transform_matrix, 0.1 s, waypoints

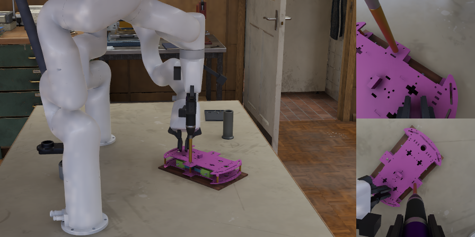R 377 -48 247, -1 0 -100, -7 -100 0, 31. L 364 56 78, -13 -56 -82, -97 22 0, 12. Camera 208 -1636 709, 8 95 -30, 100 -8 0
right matrix: 0.997 -0.071 -0.014 0.377 -0.071 -0.997 0.001 -0.048 -0.014 0.000 -1.000 0.247; gripper: 0.031
left matrix: -0.185 -0.975 -0.127 0.364 -0.798 0.224 -0.559 0.056 0.573 -0.002 -0.819 0.078; gripper: 0.012

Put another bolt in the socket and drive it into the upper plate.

right matrix: 0.998 -0.069 -0.013 0.376 -0.069 -0.998 0.004 -0.050 -0.013 -0.003 -1.000 0.241; gripper: 0.019
left matrix: -0.172 -0.978 -0.119 0.363 -0.801 0.210 -0.561 0.056 0.574 -0.001 -0.819 0.074
